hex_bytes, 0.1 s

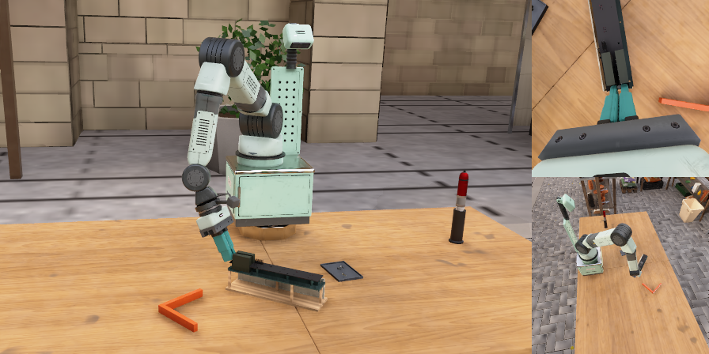R -79 606 1432, 40 90 -18, -41 0 -91, 6. Camera 693, 1 26 97, 100 -3 0

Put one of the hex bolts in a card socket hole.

800800800800800800FEA
